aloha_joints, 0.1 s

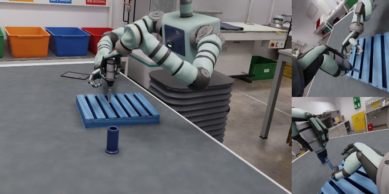R joints 81 19 -71 74 41 -19 116, 571 210 144, -16 90 -41, 99 17 0, 28, tips 13 11 91, 13 68 92, 5 37 63. L joints 54 53 -10 97 112 -106 19, 563 254 207, 0 -3 -100, -64 77 -3, 26, tips 12 -18 104, 20 -56 105, 5 -57 105. Torso joints 185. Base. Camera 1023 1364 567, -46 -82 -35, -88 46 9
[0.945, 0.933, -0.172, 1.686, 1.950, -1.854, 0.327, 0.32, 0.012, -0.018, 0.104, 0.020, -0.056, 0.105, 0.005, -0.057, 0.105, 1.408, 0.335, -1.248, 1.289, 0.719, -0.326, 2.030, 0.35, 0.013, 0.011, 0.091, 0.013, 0.068, 0.092, 0.005, 0.037, 0.063, 0.185, 0.000, 0.000, 0.000]

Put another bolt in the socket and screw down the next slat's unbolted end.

[0.954, 0.932, -0.181, 1.692, 1.948, -1.856, 0.340, 0.14, 0.014, -0.043, 0.096, 0.019, -0.043, 0.101, 0.005, -0.045, 0.100, 1.402, 0.346, -1.243, 1.302, 0.715, -0.325, 2.030, 0.35, 0.013, 0.011, 0.091, 0.013, 0.068, 0.092, 0.005, 0.037, 0.063, 0.185, 0.001, 0.030, 0.000]
